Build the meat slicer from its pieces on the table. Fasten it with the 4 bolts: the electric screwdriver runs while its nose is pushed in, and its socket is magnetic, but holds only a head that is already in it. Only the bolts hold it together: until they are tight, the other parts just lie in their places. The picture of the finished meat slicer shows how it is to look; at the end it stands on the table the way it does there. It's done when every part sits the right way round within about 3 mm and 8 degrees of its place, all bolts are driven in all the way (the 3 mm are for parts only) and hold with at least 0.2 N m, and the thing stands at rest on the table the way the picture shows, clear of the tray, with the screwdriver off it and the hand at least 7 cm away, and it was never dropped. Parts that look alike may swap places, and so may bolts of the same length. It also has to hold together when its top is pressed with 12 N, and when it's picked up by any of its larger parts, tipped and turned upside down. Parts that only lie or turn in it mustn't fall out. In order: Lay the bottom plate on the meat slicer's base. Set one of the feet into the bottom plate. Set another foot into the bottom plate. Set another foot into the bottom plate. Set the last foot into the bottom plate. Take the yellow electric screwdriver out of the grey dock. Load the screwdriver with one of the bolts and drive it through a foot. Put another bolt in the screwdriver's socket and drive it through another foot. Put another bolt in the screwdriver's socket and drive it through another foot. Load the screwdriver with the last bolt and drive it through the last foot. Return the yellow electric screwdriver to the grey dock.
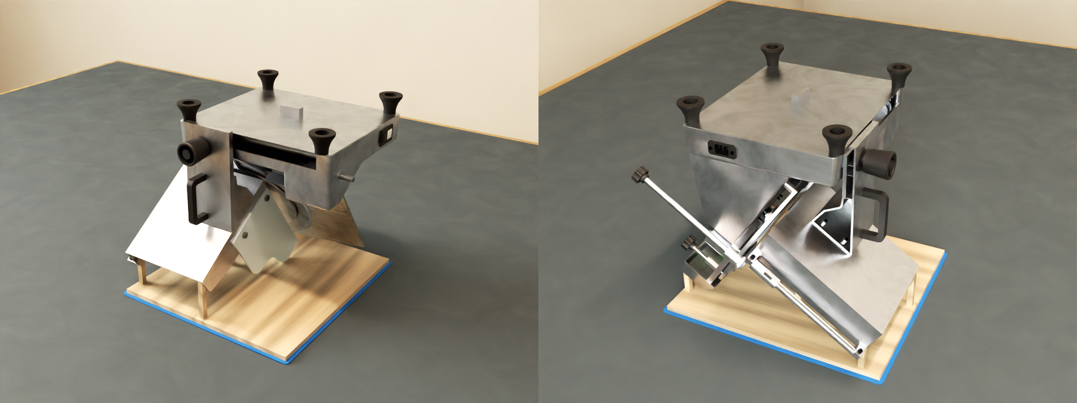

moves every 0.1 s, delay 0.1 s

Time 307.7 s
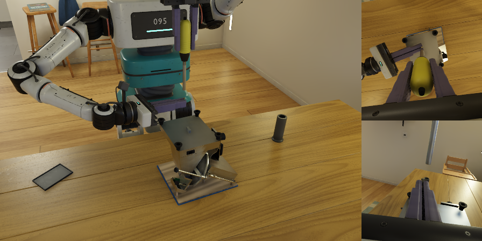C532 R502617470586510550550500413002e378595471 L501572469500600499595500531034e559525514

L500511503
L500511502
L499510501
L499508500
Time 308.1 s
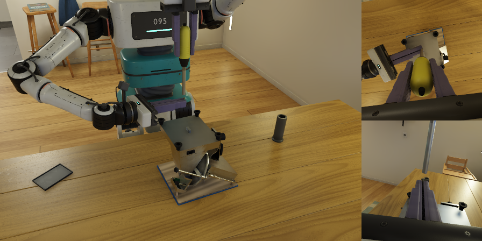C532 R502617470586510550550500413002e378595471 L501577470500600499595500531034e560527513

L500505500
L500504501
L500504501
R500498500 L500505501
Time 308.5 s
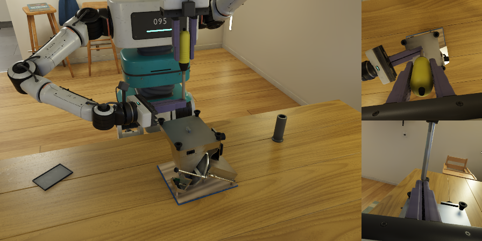C532 R502617470586510550550500413002e378595471 L501580470500600499595500531034e561528513

L500506501
L500506501
L500506501
L500507500
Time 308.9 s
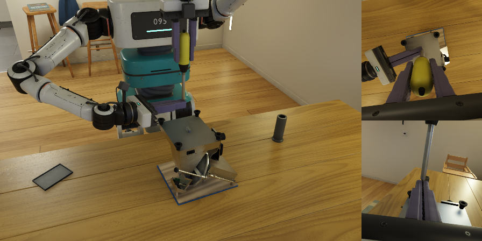C532 R502618470586511550550500413001e378595471 L501581470500600499595500531034e562528513

hold
L500505499
hold
R501497500501500498500
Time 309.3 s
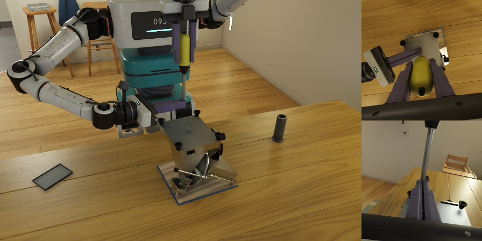C532 R502618470586511549550500413001e378595471 L501582470501600499595500531034e562529512

L499504500500500500500
hold
R500497501
L500503501
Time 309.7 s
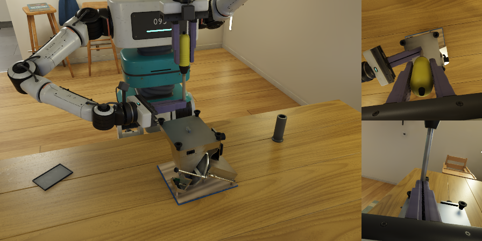C532 R502618470586510549550500413002e378595471 L501583470501600499595499531034e561529512

hold
L500503500
L500500500
R500498500501500499514 L500498500
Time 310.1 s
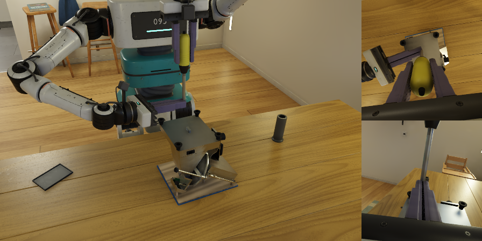C532 R502618470586510549550500413002e378595471 L501582470501600499595500531034e562529512

hold
L499501500
L500501500
L500498500
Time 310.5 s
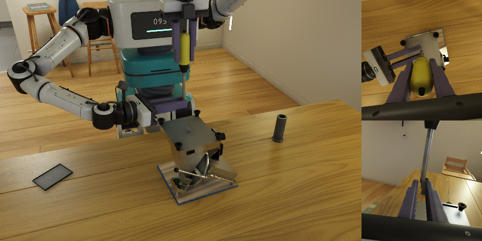C532 R502617470586509549550500413016e378595471 L501582470500600499595500531034e561529512

L500496501
L500494501
L500491500
L500489500
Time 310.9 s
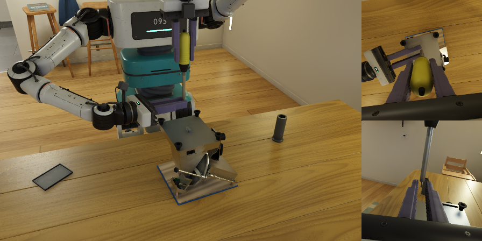C532 R502617470586509549550500413016e378596471 L501581470500600499595500531034e561528513

L499488500
L499489500
L500491500
L500494500
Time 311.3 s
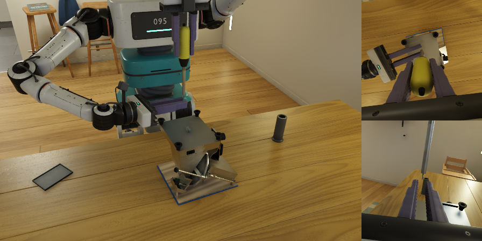C532 R502617470586509549550500413016e378596471 L501576470500600500595500531034e560527513

hold
hold
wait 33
R499500500
R497499498
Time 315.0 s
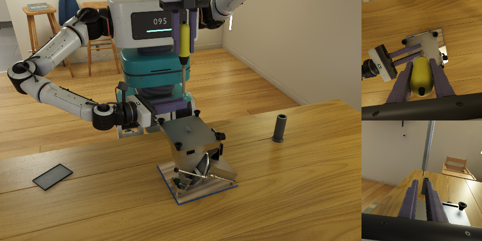C532 R502617470586509549550500413016e378596471 L501575470500600499595500531034e560526513

R491499495499500501500 L502501502
R484498492498500503540 L504504504
R476498490496500506540e485481502 L507509509e511502507
R468498488494500510540 L510515513
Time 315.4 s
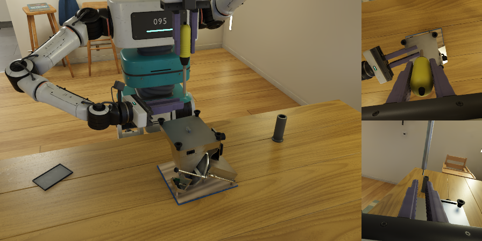C532 R498617468586512549550500413016e376594472 L502576471500600499595500531034e561527514

R461497486491499516540 L513520517
R456497485488499521529 L515524520
R453498485486500524500 L516525519
R451497485485500526500 L514524516e519508509
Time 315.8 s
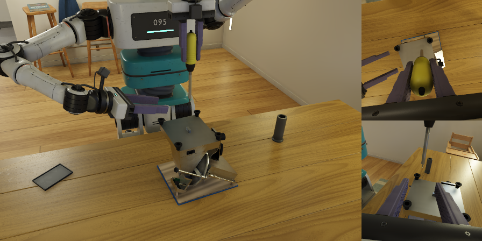C532 R481616463581537546550500413056e366581475 L507585478500600499595500531034e570530517

R450496485484499527500 L510519512
R450496485484499528500 L506513508
R449496485484500528500 L503508505
R447495485484500527500e496478506 L501505502
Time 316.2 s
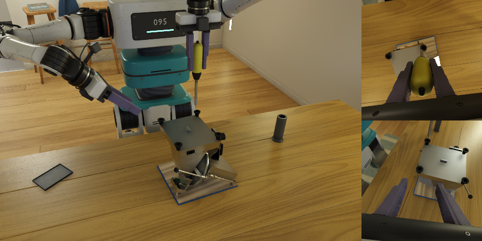C532 R460614456559574533550500413060e361568479 L512594483500600499595500531034e577533520

R445495484485499527500
R445495484485499527500 L500500500
R450497486487500524500
R456499488489500520500
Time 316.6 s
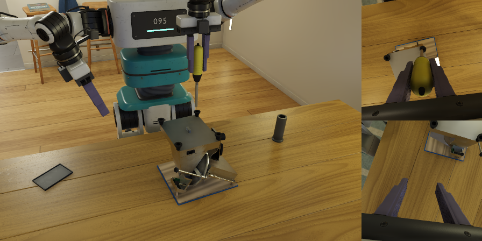C532 R436612450525596513550499413060e359561482 L512596484500600499595500531034e577533520

R464503491492499515500
R473505494495499510500
R484504496497499506500
R492503498
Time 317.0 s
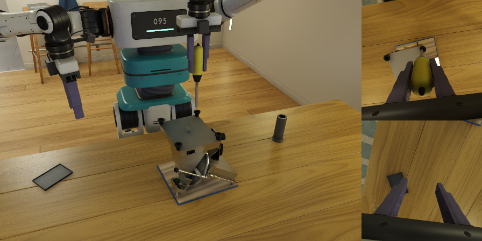C532 R421613446502600501550500413060e357560484 L512596484500600499595500531034e577534520

R496502500500500501500
hold
hold
hold
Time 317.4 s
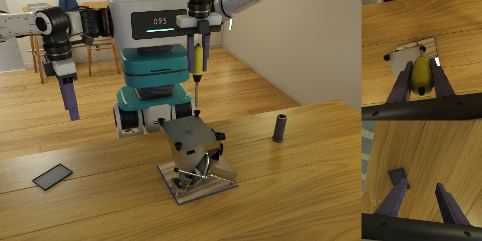C532 R418614445500600500550500413060e356561485 L512596484500600499595500531034e577533520

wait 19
L501500500
L502500500
L502500501
hold
L501499500
